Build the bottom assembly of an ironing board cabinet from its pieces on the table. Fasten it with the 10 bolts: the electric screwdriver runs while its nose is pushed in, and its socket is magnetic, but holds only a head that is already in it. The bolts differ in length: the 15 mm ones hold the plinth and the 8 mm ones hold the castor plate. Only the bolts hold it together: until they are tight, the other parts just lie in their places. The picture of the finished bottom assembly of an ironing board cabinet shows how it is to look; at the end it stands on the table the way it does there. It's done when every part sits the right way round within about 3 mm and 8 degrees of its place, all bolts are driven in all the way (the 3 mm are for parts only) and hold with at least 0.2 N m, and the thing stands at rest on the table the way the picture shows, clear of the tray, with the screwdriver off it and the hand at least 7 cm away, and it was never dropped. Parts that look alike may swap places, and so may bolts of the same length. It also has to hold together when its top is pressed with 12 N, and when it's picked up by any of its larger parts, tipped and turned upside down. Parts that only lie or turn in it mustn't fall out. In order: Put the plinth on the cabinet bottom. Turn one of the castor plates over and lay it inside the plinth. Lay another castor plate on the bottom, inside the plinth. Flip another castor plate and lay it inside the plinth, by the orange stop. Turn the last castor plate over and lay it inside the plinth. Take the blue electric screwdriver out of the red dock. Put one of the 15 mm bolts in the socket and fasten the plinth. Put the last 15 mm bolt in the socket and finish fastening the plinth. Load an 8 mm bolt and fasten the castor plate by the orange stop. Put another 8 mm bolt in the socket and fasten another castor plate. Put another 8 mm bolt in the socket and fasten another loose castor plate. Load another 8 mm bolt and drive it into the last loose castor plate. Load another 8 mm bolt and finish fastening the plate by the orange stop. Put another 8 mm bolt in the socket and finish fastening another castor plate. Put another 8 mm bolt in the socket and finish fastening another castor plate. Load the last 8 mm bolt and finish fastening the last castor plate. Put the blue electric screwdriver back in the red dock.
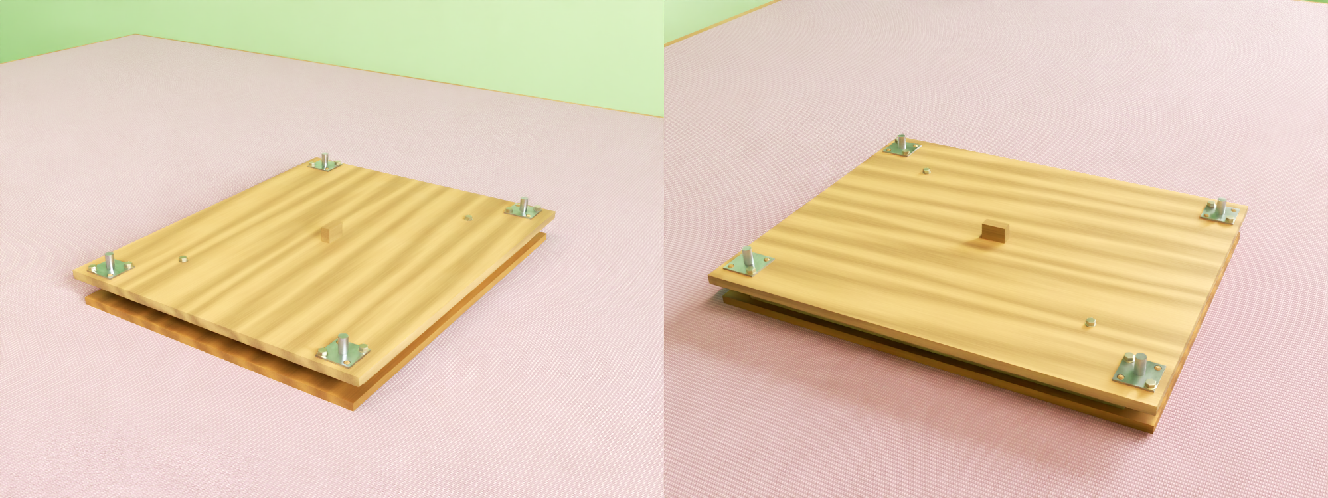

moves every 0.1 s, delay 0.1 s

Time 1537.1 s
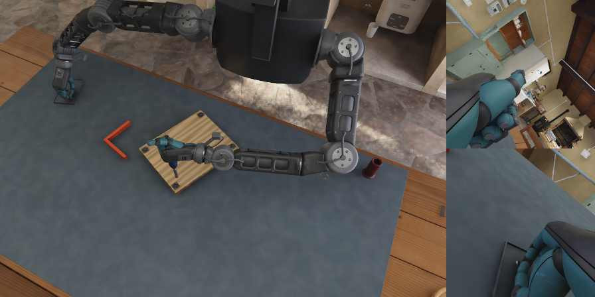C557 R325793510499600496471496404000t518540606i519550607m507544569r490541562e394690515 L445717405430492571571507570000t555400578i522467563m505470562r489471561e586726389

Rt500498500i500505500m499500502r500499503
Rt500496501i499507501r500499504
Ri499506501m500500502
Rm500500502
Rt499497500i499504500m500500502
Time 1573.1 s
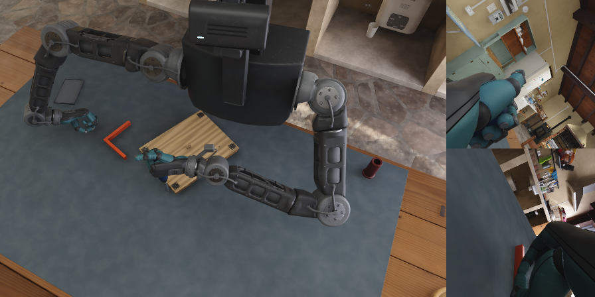C557 R367784455556578473569474567000t518538606i519551608m506544567r490541560e372679469 L440706386428491569569508572000t555400578i522467564m505470562r489471561e576739354

R533498460493495491500
R533497460493495491500
R534496460493495492500
R534494459493495492500
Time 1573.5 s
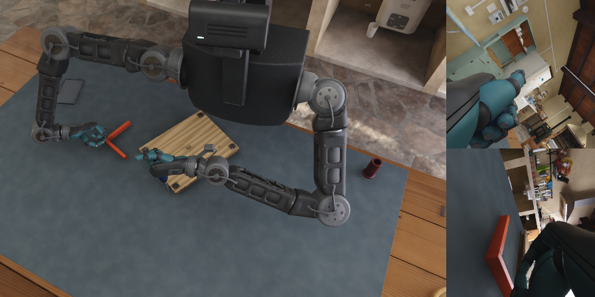C557 R382783438567567470561473575000t518538606i519551608m506544567r490541560e371682467 L440706386428491569569508572000t555400578i522467564m505470562r489471561e576739354

R534492459493495492500
R534492459492494492500
R534493461492494493500
R534493461492495493500
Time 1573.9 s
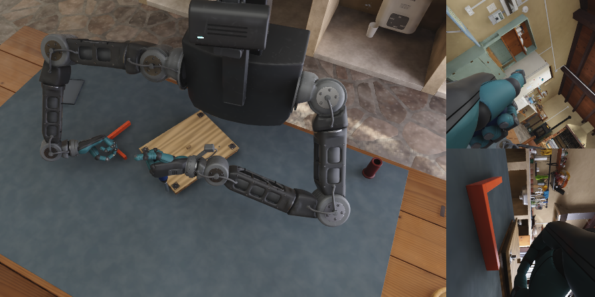C557 R396779421577556469551474582000t518538606i519551608m506544567r490541560e370687463 L440706386428491569569508572000t555400578i522467564m505470562r489471561e576739354

R534492463493495493500
R536491463493495493500
R537490463493495493500
R537490464492495493500e500515478
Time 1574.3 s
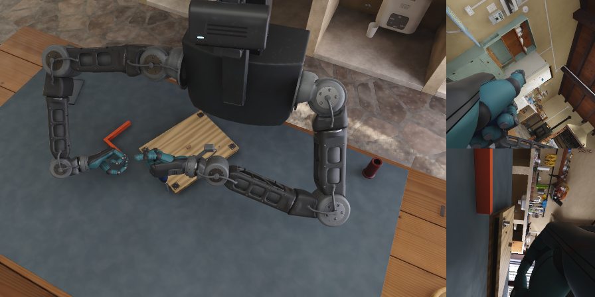C557 R411776405584545470542479588000t518538606i519551608m506544567r490541560e370694457 L440706386428491569569508572000t555400578i522467564m505470562r489471561e576739354

R536489463492495493500
R535489462492496493500
R535489462493496493500
R536489463492496494500
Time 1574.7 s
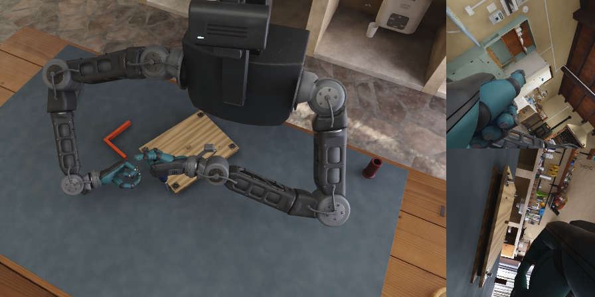C557 R426771389590533472534485593000t518538606i519551608m506544567r490541560e370701448 L440706386428491569569508572000t555400578i522467564m505470562r489471561e576739354

R536489465492497495500
R534490469493498495500
R530490476494498496500
R524490487
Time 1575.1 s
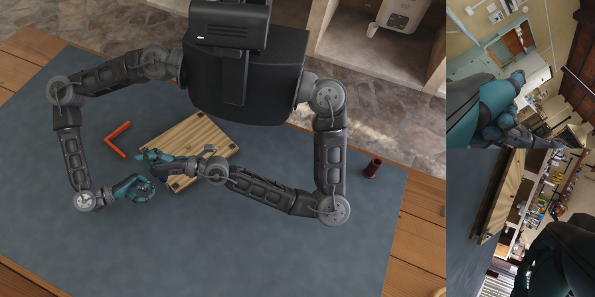C557 R441766375594523474528493596000t518538606i519551608m506544567r490541560e373708437 L440706386428491569569508572000t555400578i522467564m505470562r489471561e576739354

R517491497498500499500
R512492503
R508495504
R504497502
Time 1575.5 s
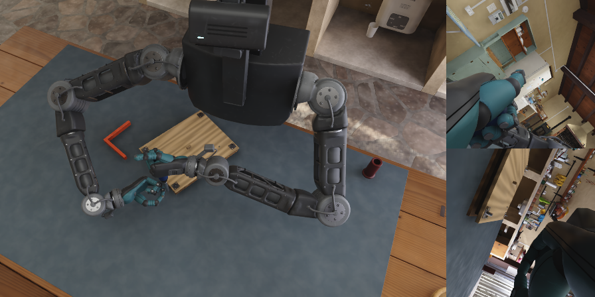C557 R449762372595520474527496596000t518538606i519551608m506544567r490541560e374710434 L440706386428491569569508572000t555400578i522467564m505470562r489471561e576739354

hold
hold
hold
Rt499503499
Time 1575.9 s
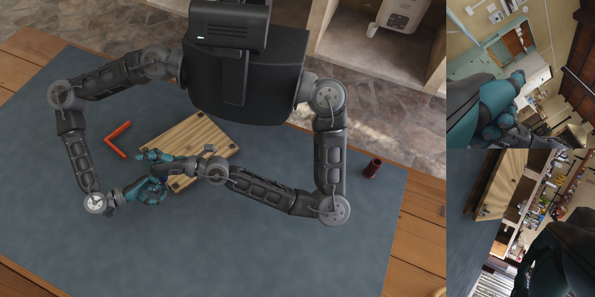C557 R451761373595520474527496596000t518538606i519551608m506544567r490541560e374709435 L440706386428491569569508572000t555400578i522467564m505470562r489471561e576739354

hold
hold
hold
hold
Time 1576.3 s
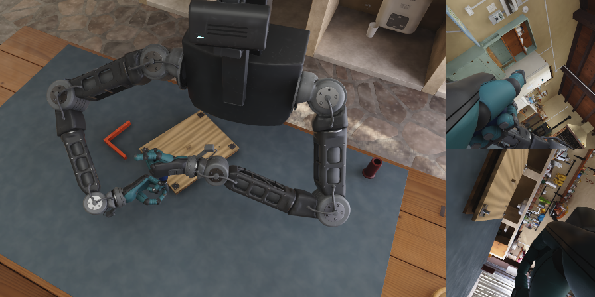C557 R451761373595520474527496596000t518539606i519551608m506544567r490541560e374709435 L440706386428491569569508572000t555400578i522467564m505470562r489471561e576739354

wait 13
Rt501502499
hold
hold
hold
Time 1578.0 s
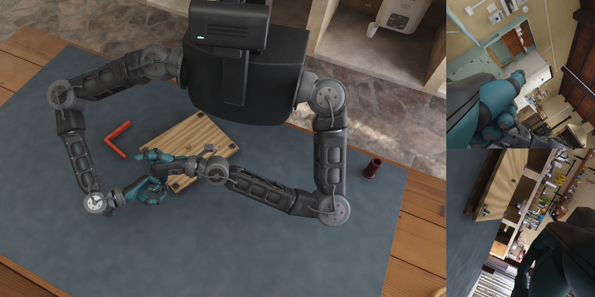C557 R451761373595520474527496596000t518538606i519551608m506544567r490541560e374709435 L440706386428491569569508572000t555400578i522467564m505470562r489471561e576739354

hold
Rt500503498
hold
hold
hold
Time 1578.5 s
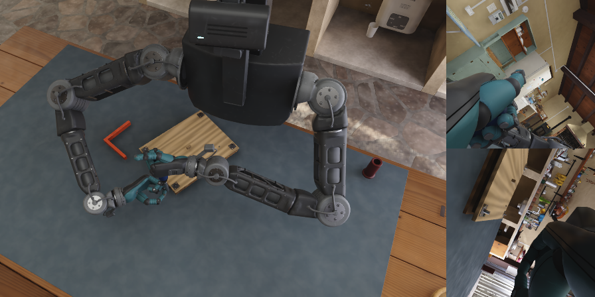C557 R451761373595520474527496596000t518538606i519551608m506544567r490541560e374709435 L440706386428491569569508572000t555400578i522467564m505470562r489471561e576739354

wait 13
L501499501499503500500
L502499502499509500500
L504499501499513499500
L505498501500515499500
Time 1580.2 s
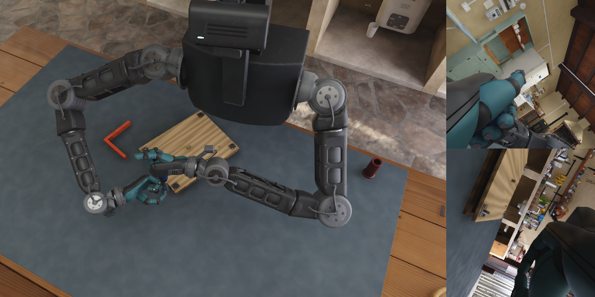C557 R451761373595520474527496596000t518538606i519551608m506544567r490541560e374709435 L441706387432491573573508568000t555400578i522467564m505470562r489471561e577735350

L506498502500515499500
L505498503500515500500
L504499503499514500500m500496495
L504499502499514500500
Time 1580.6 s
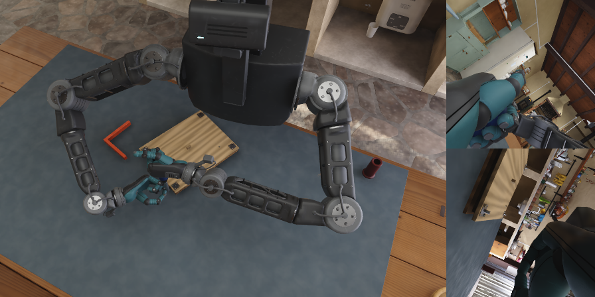C557 R451761373595520474527496596000t518538606i519551608m506544567r490541560e374709435 L444706388449490585585508552000t555400578i522467564m505470562r489471561e576718339

L501499499499511499500
Rt500502499 L497500494499507499500
L494501492
L494502493499501500500
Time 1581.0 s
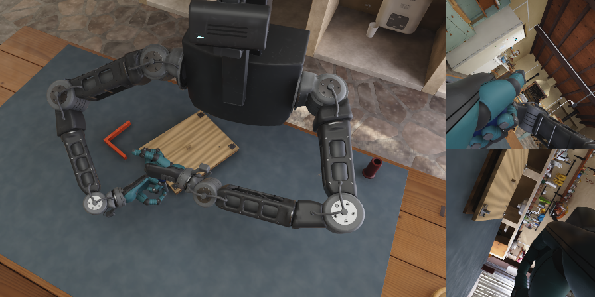C557 R451761373595520474527496596000t518538606i519551608m506544567r490541560e374709435 L445706388463491592592508538000t555400578i522467564m505470561r489472561e572706334

Rt500503499 L496501496
L498500498
hold
hold
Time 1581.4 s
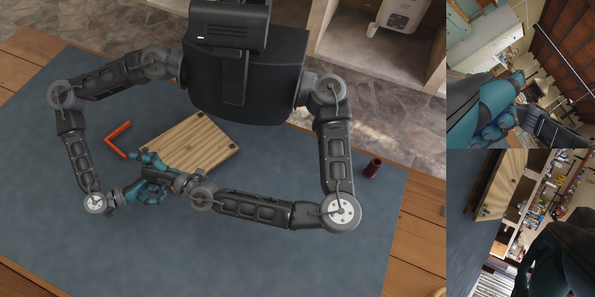C557 R451761373595520474527496596000t518538606i519551608m506544567r490541560e374709435 L443706386464491593593508537000t555400578i522467564m505470561r489472561e570705334

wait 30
L500500500
hold
hold
L500500500
hold
L500501500
hold
hold
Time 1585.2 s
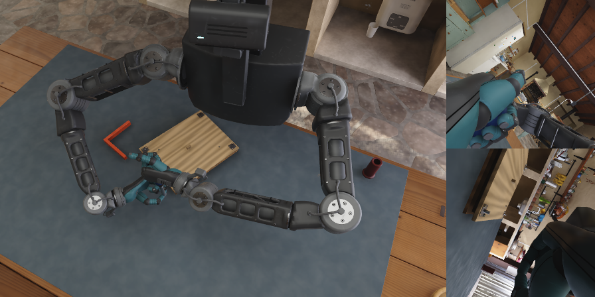C557 R451761373595520474527496596000t518539606i519551608m506544567r490541560e374709435 L443707386464491593592508537000t555400578i522467564m505470561r489472561e570705334

L500500500
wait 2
L500500500
hold
L500500500
L500500500
hold
L500501500
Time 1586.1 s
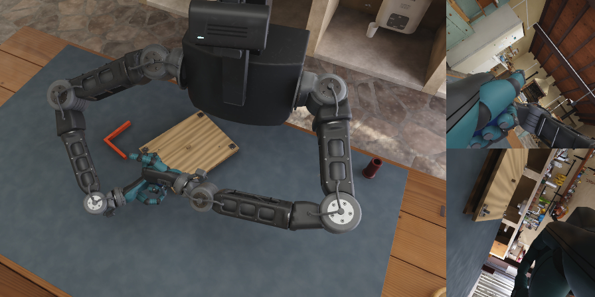C557 R451761373595520474527496596000t518539606i519551608m506544567r490541560e374709435 L443707386464491593592508537000t555400578i522467564m505470561r489472561e571705334

hold
hold
hold
hold
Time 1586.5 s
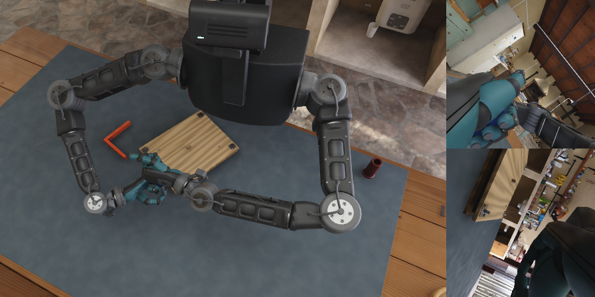C557 R451761373595520474527496596000t518538607i519551608m506544567r490541560e374709435 L443708386464491593592508537000t555400578i522467564m505470561r489472561e571705334

hold
L501500500
hold
L500500501
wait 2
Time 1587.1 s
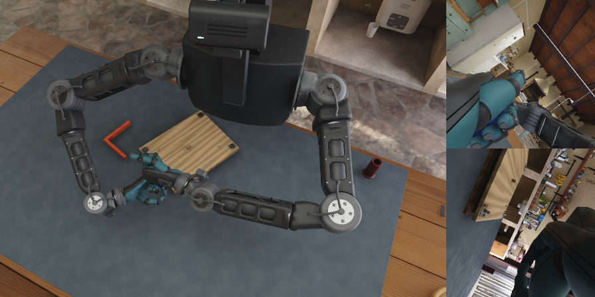C557 R451761373595520474527496596000t518538607i519551608m506544567r490541560e374709435 L444708386463491593592508537000t555400578i522467564m505470561r489472561e571706334

L499499500
hold
L499500499
hold
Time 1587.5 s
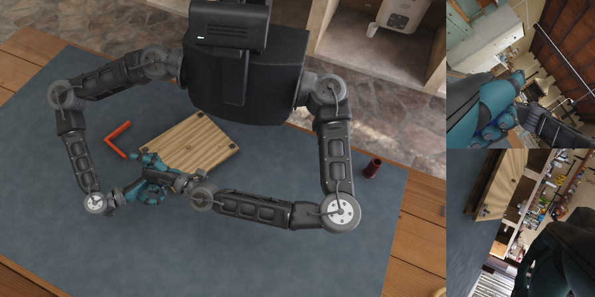C557 R451761373595520474527496596000t518538607i519551608m506544567r490541560e374709435 L443708387464491593592508537000t555400578i522467564m505470561r489472561e570706334

L500500499
L500500499
hold
L500500499
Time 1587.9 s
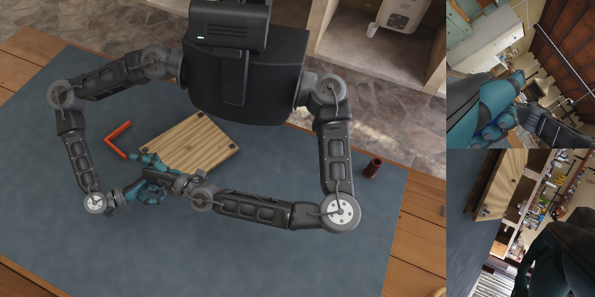C557 R451761373595520474527496596000t518538607i519551608m506544567r490541560e374709435 L443708386464491593592508537000t555400578i522467563m505470561r489472561e570706334

L500500500
L500501500
hold
hold
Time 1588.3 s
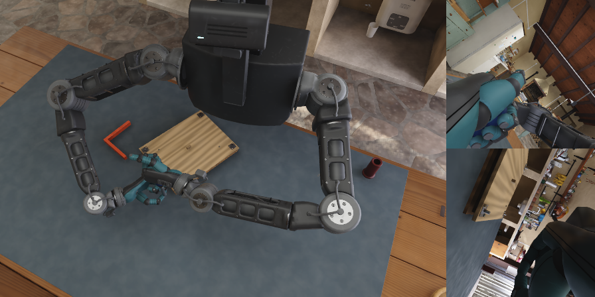C557 R451761373595520474527496596000t518538607i519551608m506544567r490541560e374709435 L443708386463491593592508537000t555400578i522467563m505470561r489472561e570706334

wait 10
L500499500
L500498500
L500497500
L500495500
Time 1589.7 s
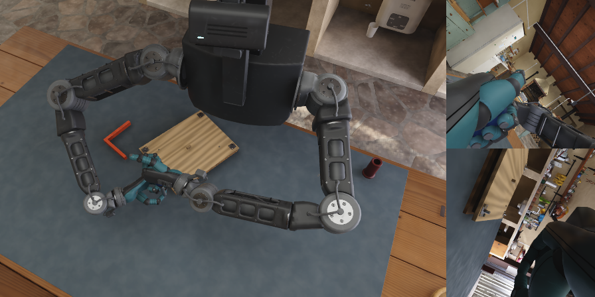C557 R451761373595520474527496596000t518538607i519551608m506544567r490541560e374709435 L443708386463491593592508537000t555400578i522467563m505470561r489472561e570706334

L500494500
L500493501
Ri501497498 L502493502
L505495506
